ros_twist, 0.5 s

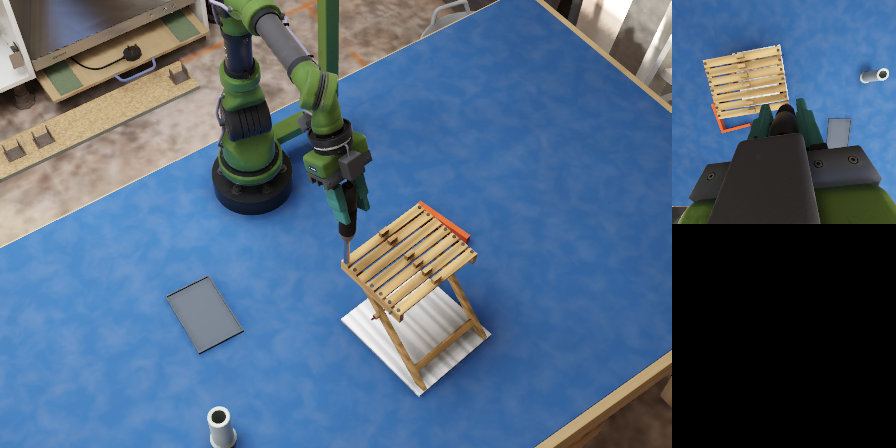R 396 -29 371, 39 2 -92, 14 -99 4, 32. Camera 1139 -574 1605, -48 33 -81, 57 82 0

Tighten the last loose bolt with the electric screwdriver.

twist: {linear: {x: 0.000, y: 0.000, z: -0.002}, angular: {x: 0.00, y: 0.00, z: 0.00}}
gripper: {position: 0.000}
